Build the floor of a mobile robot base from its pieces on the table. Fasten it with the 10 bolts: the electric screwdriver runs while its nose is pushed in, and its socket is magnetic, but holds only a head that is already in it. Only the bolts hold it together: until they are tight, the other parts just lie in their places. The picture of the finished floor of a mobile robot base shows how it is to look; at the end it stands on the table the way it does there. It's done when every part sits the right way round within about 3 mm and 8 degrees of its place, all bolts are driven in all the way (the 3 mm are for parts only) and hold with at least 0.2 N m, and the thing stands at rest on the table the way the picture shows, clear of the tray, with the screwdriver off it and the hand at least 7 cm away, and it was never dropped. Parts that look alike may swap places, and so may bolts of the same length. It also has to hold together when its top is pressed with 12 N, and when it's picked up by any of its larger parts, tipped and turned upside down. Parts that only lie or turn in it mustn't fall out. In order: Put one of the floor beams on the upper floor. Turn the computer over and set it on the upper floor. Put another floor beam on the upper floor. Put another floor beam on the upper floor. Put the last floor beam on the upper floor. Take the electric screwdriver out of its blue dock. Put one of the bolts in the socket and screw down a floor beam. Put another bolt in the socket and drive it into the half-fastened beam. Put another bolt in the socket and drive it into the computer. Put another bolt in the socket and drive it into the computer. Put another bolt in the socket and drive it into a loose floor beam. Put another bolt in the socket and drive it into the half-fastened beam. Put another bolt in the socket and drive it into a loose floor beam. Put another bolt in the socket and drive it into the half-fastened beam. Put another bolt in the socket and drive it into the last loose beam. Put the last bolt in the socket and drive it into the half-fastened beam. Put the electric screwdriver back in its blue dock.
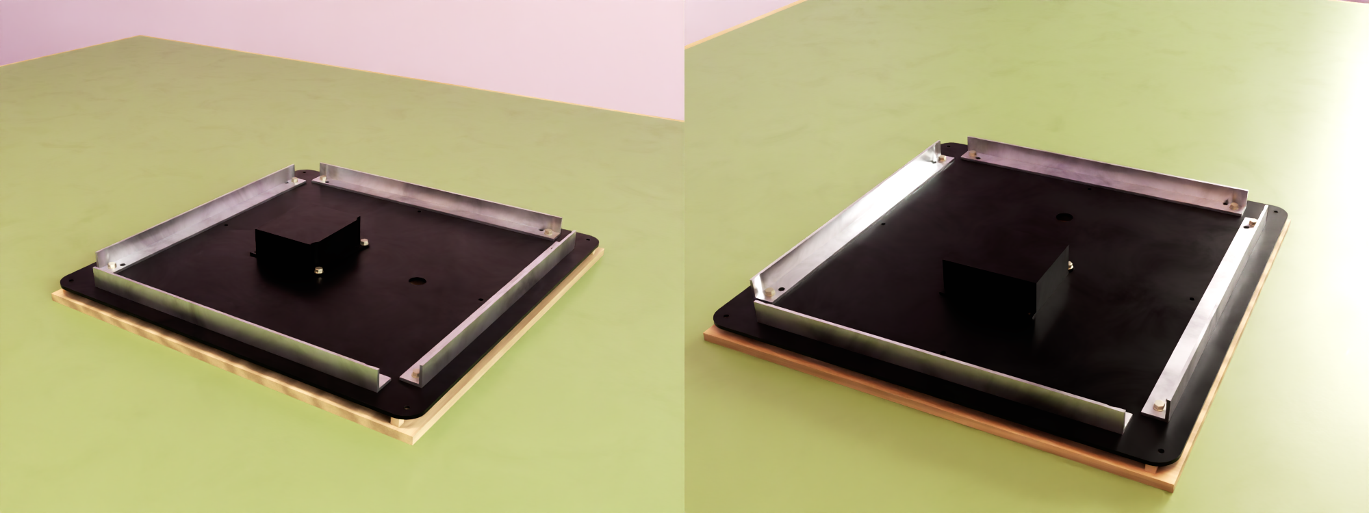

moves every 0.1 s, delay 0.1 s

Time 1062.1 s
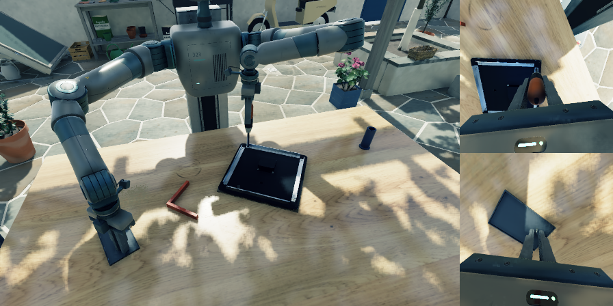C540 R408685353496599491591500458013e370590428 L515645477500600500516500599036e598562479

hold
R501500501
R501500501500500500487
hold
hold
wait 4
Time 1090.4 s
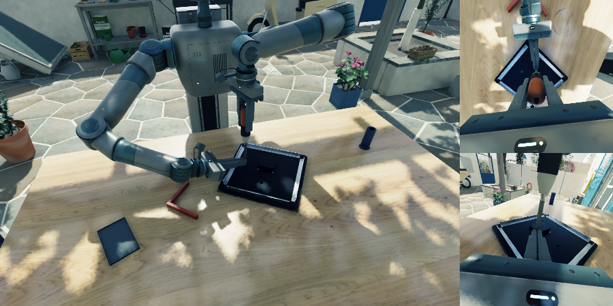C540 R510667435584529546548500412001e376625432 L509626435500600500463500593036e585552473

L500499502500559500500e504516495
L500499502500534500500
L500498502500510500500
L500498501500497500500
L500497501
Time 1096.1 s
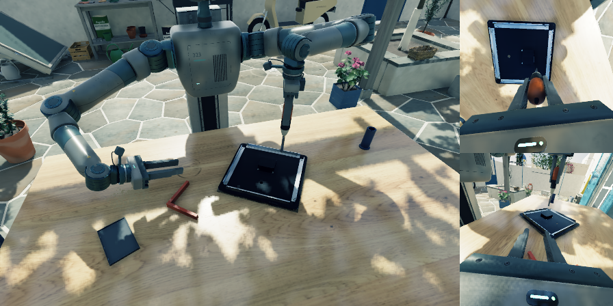C540 R443655416584529546548500412040e339612452 L553630451500600500516500599036e620565505

R445488487 L549509518
R458491490 L536513514
R471493494 L524516510
R484496497 L513517507
L506516504
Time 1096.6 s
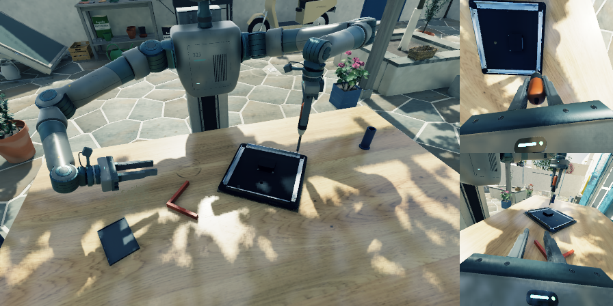C540 R426651412584528546548500412040e335609455 L568637457500600500516500599036e627571518

L502512503
L501508502
hold
L500501501
hold
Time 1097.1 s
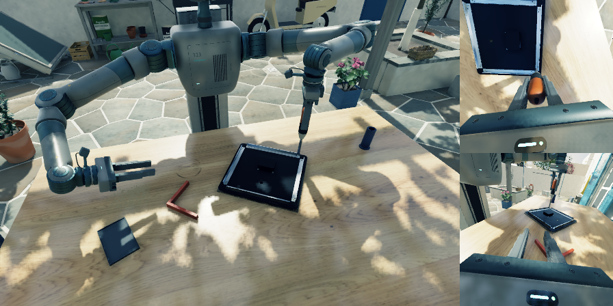C540 R426651412584528546548500412040e335609455 L568640457500600500516500599036e628573518

hold
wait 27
L500499502
L501501502
L502502503
L502502503
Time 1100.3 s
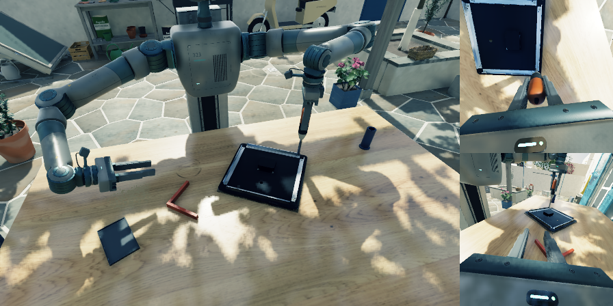C540 R426651412584528546548500412040e335609455 L569641457500600500516500599036e628574518

L501501503
hold
L500500502
L500500502
L500501501
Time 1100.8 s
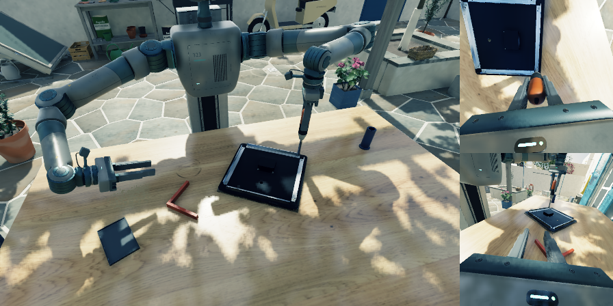C540 R426651412584528546548500412040e335609455 L569642458500600500516500599036e628574519

L500501501
hold
hold
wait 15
L500501501e500498499
L501505501
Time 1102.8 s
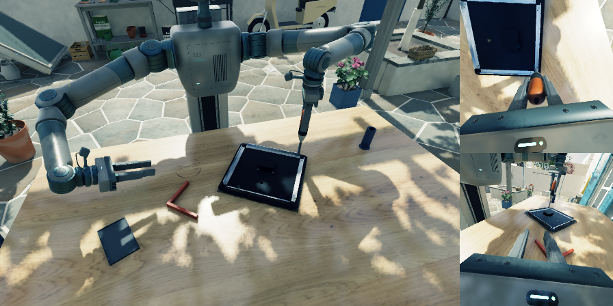C540 R426651412584528546548500412040e335609455 L569643458500600500516500599036e628574519

L501506501
L501505501
hold
L501504501
hold
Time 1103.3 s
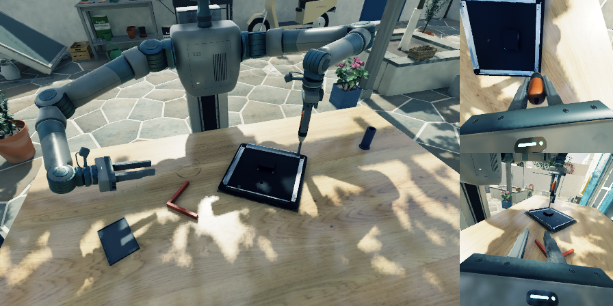C540 R426651412584528546548500412040e335609455 L569644458500600500516500599036e628574519

L501504502
hold
hold
L501504501
hold
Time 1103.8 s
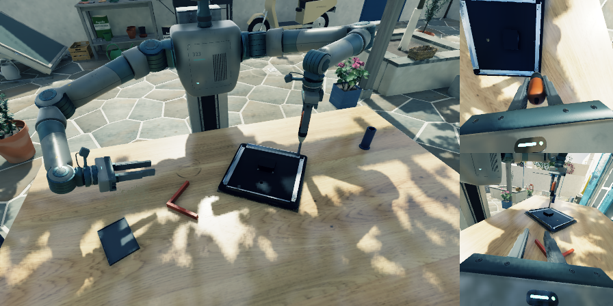C540 R426651412584528546548500412040e335609455 L569645458500600500516500599036e628575519

hold
L501504501
hold
hold
hold
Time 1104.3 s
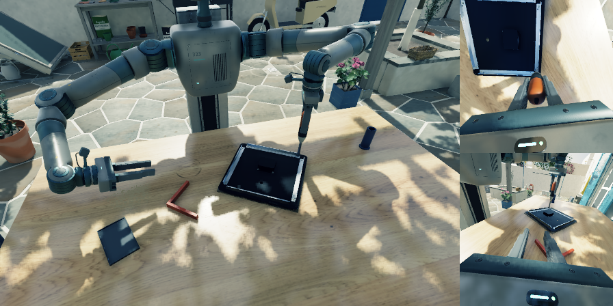C540 R426651412584528546548500412040e335609455 L569645458500600501516499599036e628575519

hold
hold
hold
hold
hold
